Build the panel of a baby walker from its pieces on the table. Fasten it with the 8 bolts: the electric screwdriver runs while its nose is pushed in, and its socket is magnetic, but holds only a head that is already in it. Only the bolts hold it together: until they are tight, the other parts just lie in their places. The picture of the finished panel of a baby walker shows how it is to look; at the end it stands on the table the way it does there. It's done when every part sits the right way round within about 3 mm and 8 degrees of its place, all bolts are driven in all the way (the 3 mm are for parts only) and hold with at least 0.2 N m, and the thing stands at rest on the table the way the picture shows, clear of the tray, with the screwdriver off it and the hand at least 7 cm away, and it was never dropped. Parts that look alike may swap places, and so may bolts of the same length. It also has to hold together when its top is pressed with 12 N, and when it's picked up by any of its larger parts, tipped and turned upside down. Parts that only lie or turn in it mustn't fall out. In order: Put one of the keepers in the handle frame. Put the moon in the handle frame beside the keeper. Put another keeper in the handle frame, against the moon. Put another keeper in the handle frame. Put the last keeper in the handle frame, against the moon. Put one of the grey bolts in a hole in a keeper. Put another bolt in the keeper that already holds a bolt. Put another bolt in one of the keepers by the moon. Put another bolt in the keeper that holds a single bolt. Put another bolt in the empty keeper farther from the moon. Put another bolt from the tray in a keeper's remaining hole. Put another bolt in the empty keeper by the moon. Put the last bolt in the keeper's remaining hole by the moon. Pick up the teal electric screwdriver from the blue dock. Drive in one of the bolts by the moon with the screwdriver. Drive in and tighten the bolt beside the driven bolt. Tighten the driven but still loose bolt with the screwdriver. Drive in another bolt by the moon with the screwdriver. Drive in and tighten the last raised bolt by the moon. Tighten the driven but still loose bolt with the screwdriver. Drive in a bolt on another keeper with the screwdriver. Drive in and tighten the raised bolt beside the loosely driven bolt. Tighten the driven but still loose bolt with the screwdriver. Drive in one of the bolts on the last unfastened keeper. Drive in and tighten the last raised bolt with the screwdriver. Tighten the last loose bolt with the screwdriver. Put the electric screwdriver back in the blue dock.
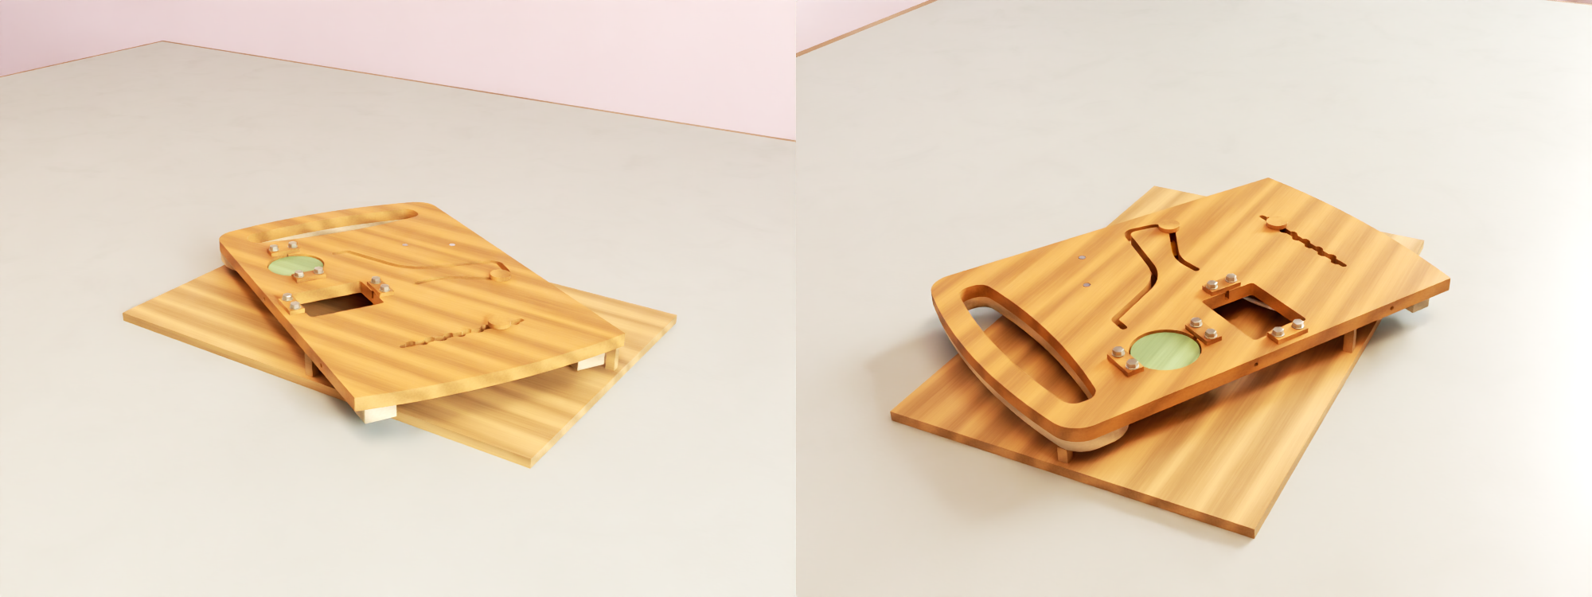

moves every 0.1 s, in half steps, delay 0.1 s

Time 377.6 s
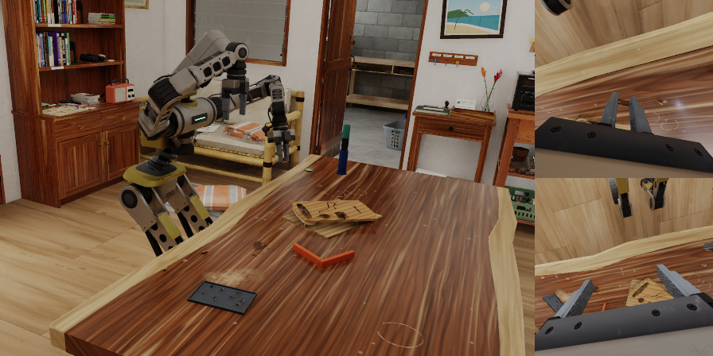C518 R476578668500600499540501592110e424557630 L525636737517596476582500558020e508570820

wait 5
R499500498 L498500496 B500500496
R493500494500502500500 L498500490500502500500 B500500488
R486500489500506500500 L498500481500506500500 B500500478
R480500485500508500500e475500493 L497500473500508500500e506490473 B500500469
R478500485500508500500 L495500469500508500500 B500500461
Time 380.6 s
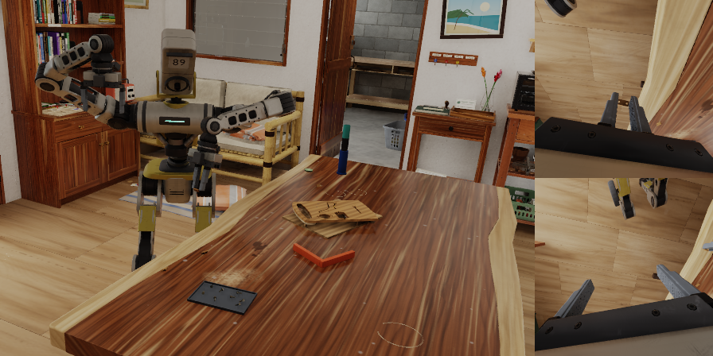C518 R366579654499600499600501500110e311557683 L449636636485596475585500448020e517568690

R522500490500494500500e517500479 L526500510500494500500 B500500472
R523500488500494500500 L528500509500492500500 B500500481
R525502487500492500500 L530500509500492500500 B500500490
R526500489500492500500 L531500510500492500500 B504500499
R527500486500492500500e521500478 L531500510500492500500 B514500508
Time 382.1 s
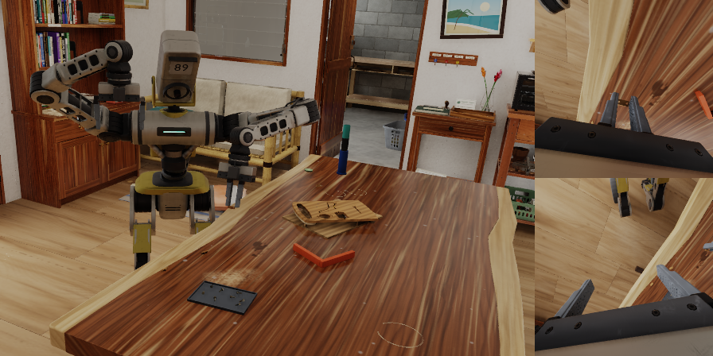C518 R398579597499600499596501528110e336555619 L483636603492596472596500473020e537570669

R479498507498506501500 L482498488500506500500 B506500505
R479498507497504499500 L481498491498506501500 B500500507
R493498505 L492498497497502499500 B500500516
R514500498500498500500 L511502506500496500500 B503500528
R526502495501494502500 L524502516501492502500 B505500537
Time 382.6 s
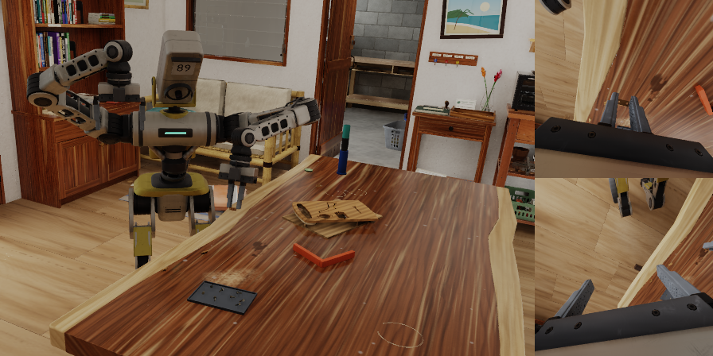C518 R400578594500600498596501528110e337556612 L485636601493596472597499474020e538569665

R529502496501492502500 L529500520500492500500 B506500546
R529500496500490500500 L525500522500492500500 B506500554
R528500499500492500500 L522500521500492500500 B506500562
R527500501500492500500 L520500522500492500500 B507501568
R523500503500494500500 L518500521500494500500 B508501572
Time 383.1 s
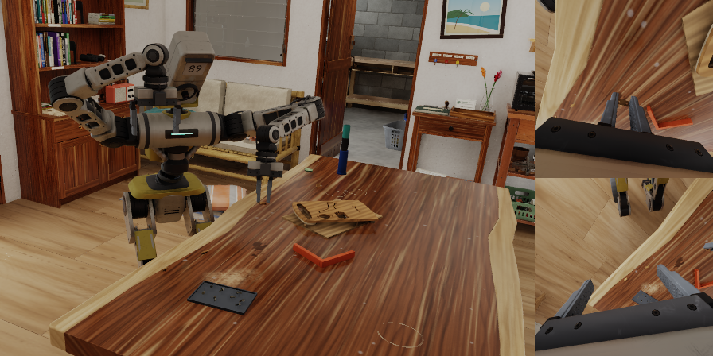C518 R425579590499600499586501550110e361555594 L506636616499596471600500498020e544572693

R519500503500496500500 L514500516502496499500 B508500576
R514500502500496500500 L508500514502496499500 B508500579
R510500502499496498500 L505500511500496500500 B508501581
R508500503 L504500509 B508501580
R503500503500498500500 B508501579
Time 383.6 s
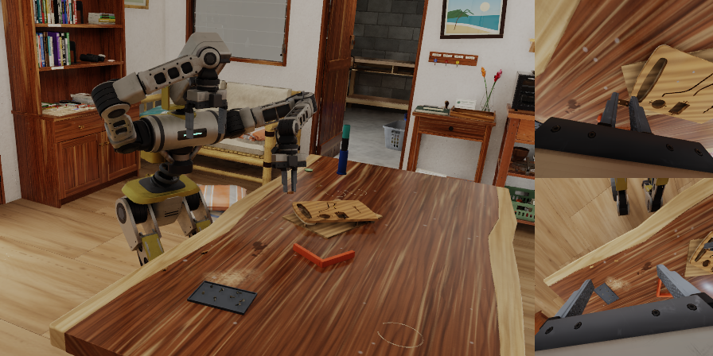C518 R464579595500600498562501578110e398554579 L530636649510596472594500534020e541574730

R497500499500500500500 L499500498 B508500577
R494500496 L499500494 B508500573
R491500495500504500500 L497500488500502500500 B507500567
R488500492500504500500 L497500484500504500500 B506501561
R487500490500504500500 L498500481500506500500 B505501554
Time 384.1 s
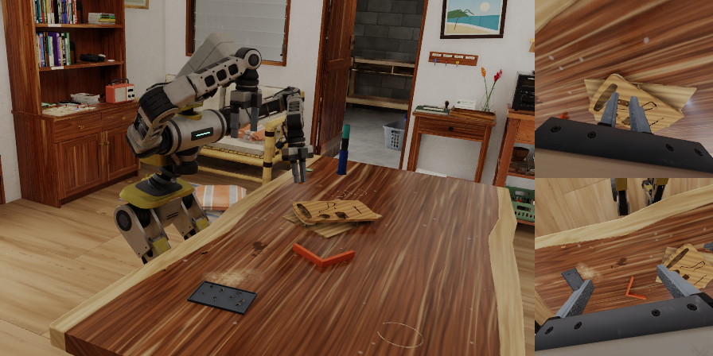C518 R490579607500600498540501592110e432555574 L539636676517596476582500558020e527574758

R485500487500506500500 L498500477500506500500 B505500546
R482500484500508500500 L497500473500506500500e508484473 B504500537
R480500480500508500500 L498498470500508500500 B503500528
R479500481500508500500 L499498468500508500500 B502500518
R478498479500508500500 L500500465500508500500
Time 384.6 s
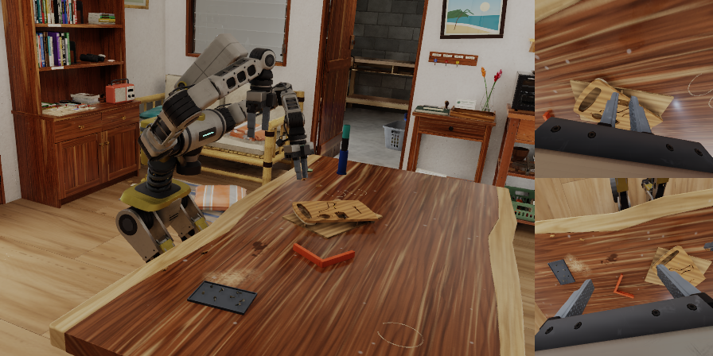C518 R498579612500600498532501595110e448556573 L541636685519596477577500564020e519571767

R477500477500508500500e471500484 L500500465500508500500
R479500483500508500500 L499500472500508500500
R489500490 L499500483
L499500494499502498500
R499500498
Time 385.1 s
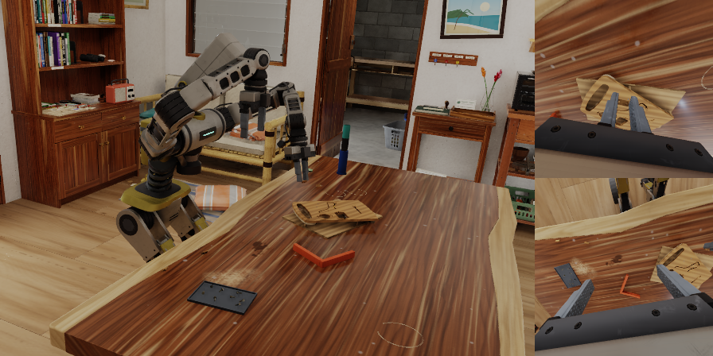C518 R494579608500600498537501593110e443556569 L541636678517596477580500560020e522569761

L500500500
L501500497
hold
L500500500
L500500500
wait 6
L501500497501496502500
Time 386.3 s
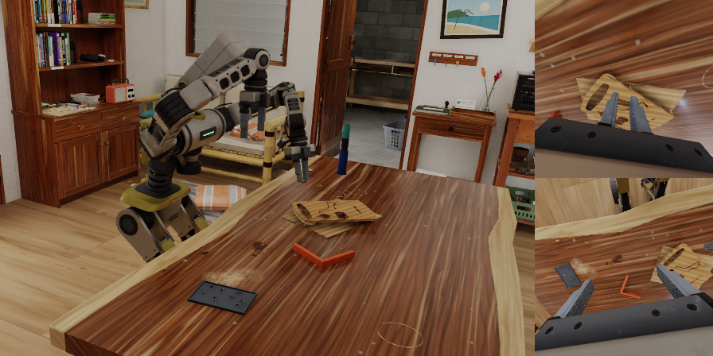C518 R494579608500600498537501593110e443557569 L541636678518596476580500560020e522569761

L509502490504484505500
L518506481510466509500
L530508469516442517500
L538510462518424525500
L537512455516416530500e520500395
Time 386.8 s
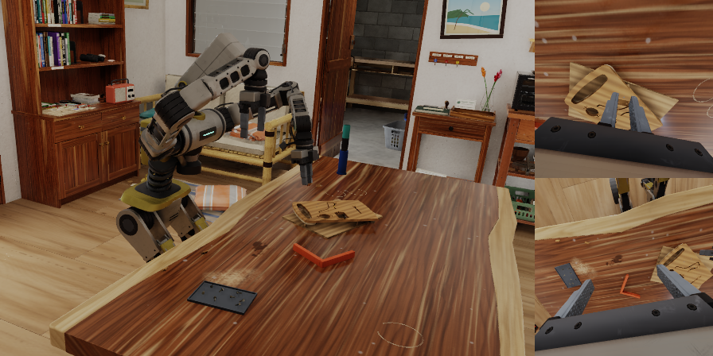C518 R494578608500600498537502593110e443557569 L545637674515598488562500578020e525567750

L536512453512414532500
L538510453506414533500
L542508456499414533500
L543508455493414534500
L543510453488414532500
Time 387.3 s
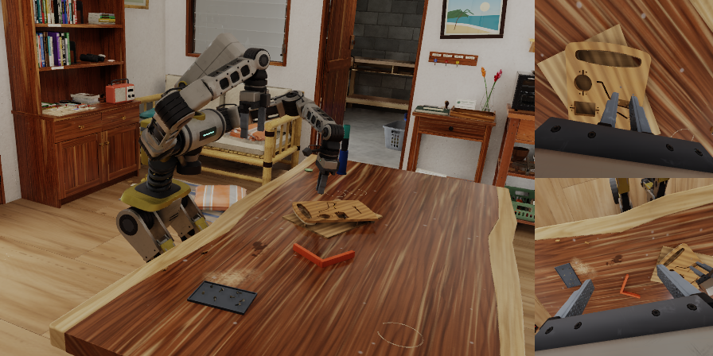C518 R494579608500600498537502593110e443557569 L555640662487599498487500599020e530573726

L543512453482414530500
L544512452479414527500e507536490
L544512452475414522500
L544510450470414517500
L543510453466414513500
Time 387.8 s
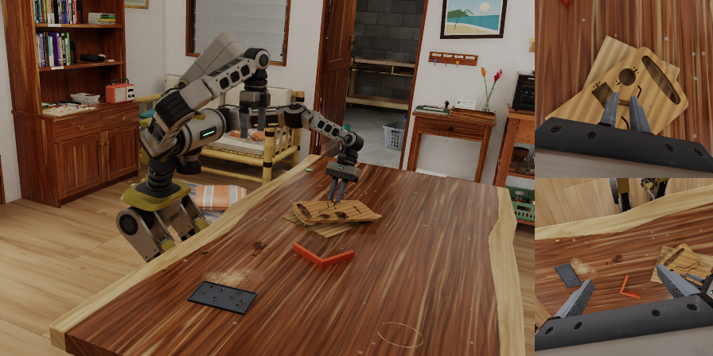C518 R494578608500600498537501593110e443556569 L566643649475590465419500559020e532584721

L542512456465414509500
L539516459467418504500e500494544
L532518464471428498500
L521516478479452496500
L511512491488476497500
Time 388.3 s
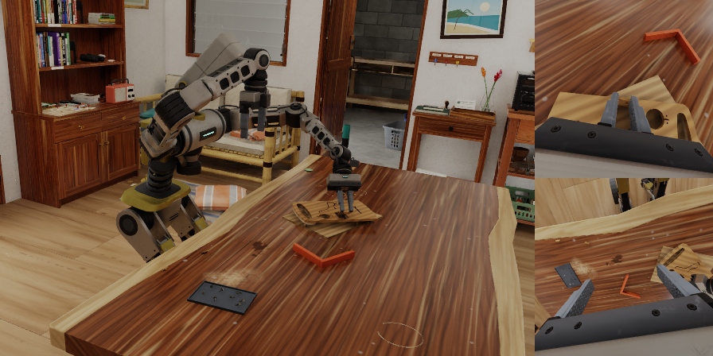C518 R494579608500600498537501593110e443557569 L577647637510573432401500486020e533585731

hold
L500502500499498498500
hold
hold
hold
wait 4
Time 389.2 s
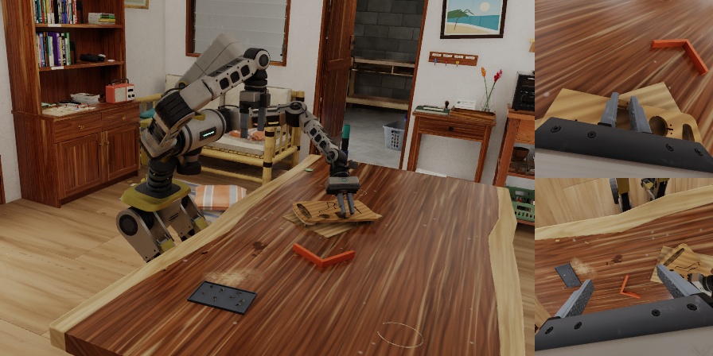C518 R494579608500600498537501593110e443557569 L578649636518569430403501476020e533584731

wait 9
L497502499
L491506500
L487508499
L491508500
L495508498
L497508499
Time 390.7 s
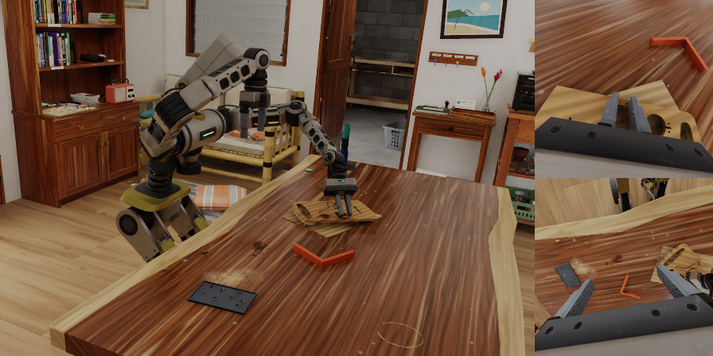C518 R494579608500600498537501593110e443557569 L576651636518569430403501475020e533584731

hold
L501502502
hold
L500502500
hold
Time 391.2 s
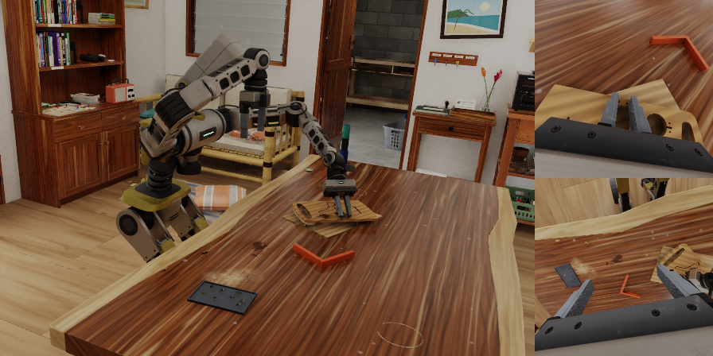C518 R494579608500600498537501593110e443557569 L576651636518569430403501476020e533584731

L498500501
hold
hold
L500500500
hold
L501502497
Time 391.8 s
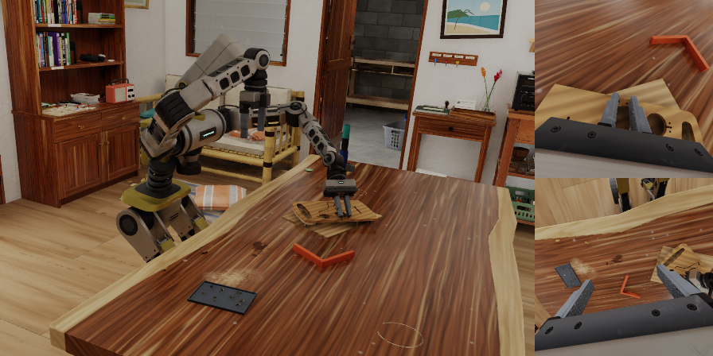C518 R494579608500600498537501593110e443557569 L576652636518569430403501475020e533584731

hold
L501500497
L501500497
L500500496
hold
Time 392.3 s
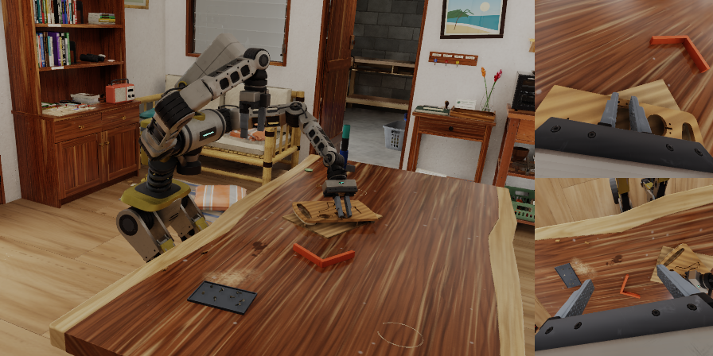C518 R494579608500600498537501593110e443557569 L576652635518569430403501476020e533584731

hold
hold
hold
hold
hold
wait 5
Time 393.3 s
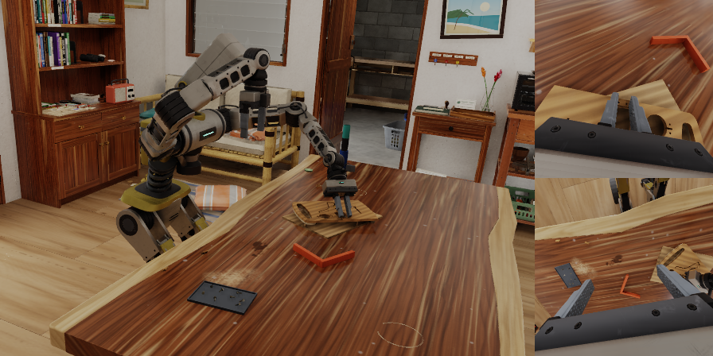C518 R494578608500600498537501593110e443557569 L576652635518569430403501475020e533584730

hold
hold
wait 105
L499502498500500500515
R496506495500504500500e489498496 L499502498500500500508
R488514488500510500500e473496492
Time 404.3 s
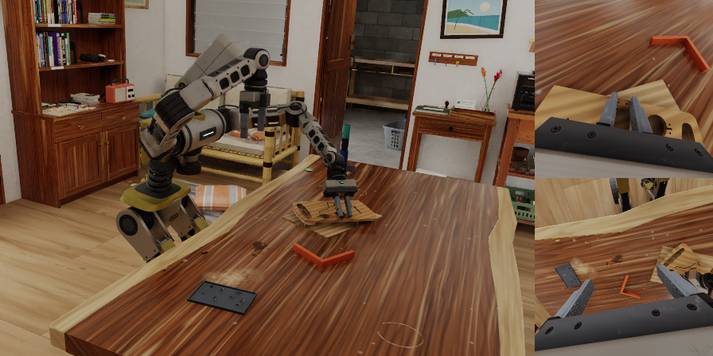C518 R494578608500600498537501593110e443557569 L576652635518569430403501476035e533584730

R475530472500522500500e447496484
R462548453500534500460e426502476
R456558441500540500460e421520469
R456562434500544500460
R456564434500546500472 L500492504
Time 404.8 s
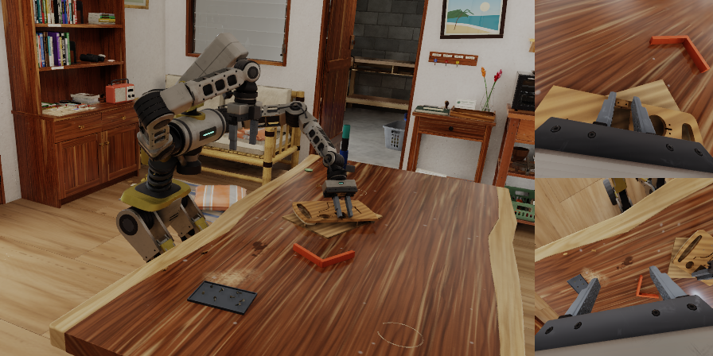C518 R486588598500600498558501582071e429558564 L576652635518569430403501476028e533584730

R455566437500548500500 L499480512501500502500
R454566439500548500500 L496472535505500502500
R455564441500546500500 L491472565510502502500
R454564439500546500500 L490480587512504501500
R453566438500546500500 L488494597512504503526
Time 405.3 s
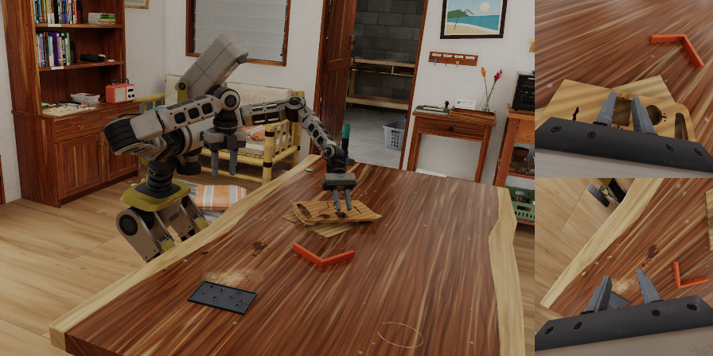C518 R474606581500600499587500549043e411575556 L575647642517571432403501476028e531579736

R453566438498546501500 L485502600515504504500e483496580
R454564439498546501500 L481504602515506504500e481512585
R455562437500546500500 L485502605515506504500e476518585
R452562430500546500500 L490498607515504504500e472520580
R448562431500546500500 L491498609514504502500
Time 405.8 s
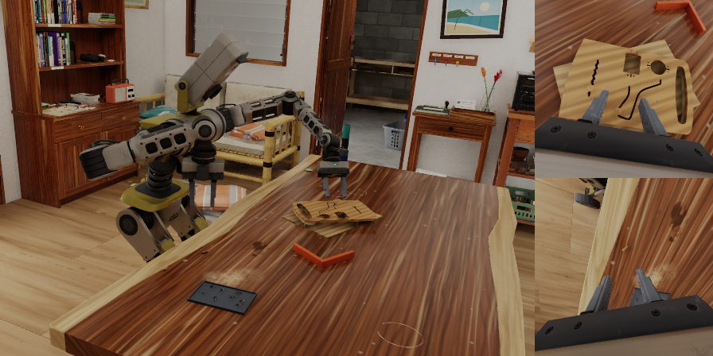C518 R462624564500600499600500507043e395594556 L571646670513580441402501480054e526578758

R446564436501546502500 L490502611514504502500
R447564440498548501500 L488502612517504504500e462520567
R452564440498546501500 L489502610517504504500
R459560446498542501500 L489504605517504504500
R466556454498536501500 L490504603514506502500
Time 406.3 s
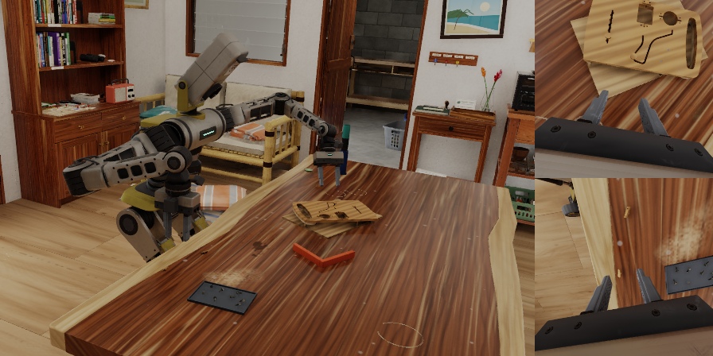C518 R448641547499600499593500464043e381607563 L568646699509587452401501483054e516583777

R477544467498524501500 L489504603514506502500
R487526481500512500500 L489502605516504502500
R495512493 L491500604517504504500
R499504498500502500500 L494500605517504504500
L492502606516504502500
